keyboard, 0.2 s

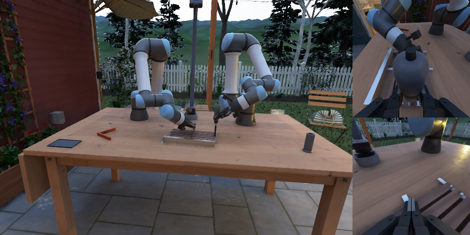R 114 424 1230, 60 52 61, 72 -1 -69, 0. L 252 329 1141, -80 57 19, 24 0 97, 29. Camera 470, 0 28 96, 100 -1 0

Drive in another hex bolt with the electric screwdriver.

L> a1 f2 x29
